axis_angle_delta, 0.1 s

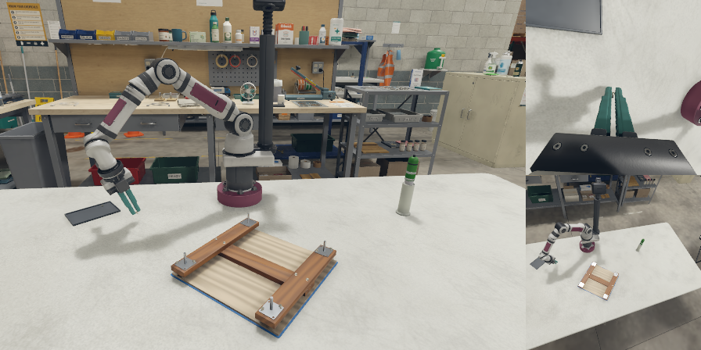R 147 -346 804, -25 23 -94, -51 79 33, 6. Camera 1093 -66 1278, -92 13 -36, 13 99 2

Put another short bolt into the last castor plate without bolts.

position: 2.3 3.8 0.4; rotation: 0.38 0.30 -0.87 9.7; gripper: 0.0
